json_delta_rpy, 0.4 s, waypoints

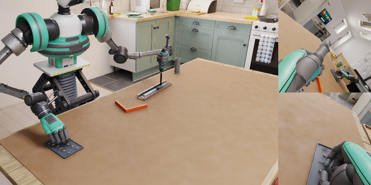R 487 -347 10, 15 20 -97, 98 -13 12, 1, tips 18 35 106, 18 59 108, 6 43 74, -10 40 66, -22 39 60. L 395 363 219, -28 -96 0, -96 28 1, 0, tips 65 -95 79, 22 -51 85, 5 -48 85, -12 -45 83, -30 -56 82. Base. Camera 1334 -843 658, -60 69 -41, 75 66 1

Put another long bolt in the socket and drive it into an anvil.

{"right": {"position": {"x": 1.0, "y": -0.5, "z": -7.7}, "rotation": {"roll": -0.1, "pitch": 0.0, "yaw": 0.0}, "grip": 0.00, "thumb": {"thumb_x": -0.1, "thumb_y": 0.1, "thumb_z": 0.0}, "index": {"index_x": 0.0, "index_y": -0.2, "index_z": -0.1}, "middle": {"middle_x": -0.1, "middle_y": 0.0, "middle_z": 0.1}, "ring": {"ring_x": -0.1, "ring_y": 0.2, "ring_z": -0.8}, "little": {"little_x": 0.4, "little_y": 0.0, "little_z": -0.8}}, "left": {"position": {"x": 0.6, "y": 0.8, "z": -4.0}, "rotation": {"roll": -0.4, "pitch": 0.5, "yaw": 0.0}, "thumb": {"thumb_x": -1.0, "thumb_y": -0.3, "thumb_z": 0.4}, "index": {"index_x": 0.1, "index_y": 0.0, "index_z": -2.7}, "middle": {"middle_x": 0.0, "middle_y": -0.5, "middle_z": -3.2}, "ring": {"ring_x": -0.1, "ring_y": -0.5, "ring_z": -2.1}, "little": {"little_x": -0.1, "little_y": 0.1, "little_z": -0.4}}}
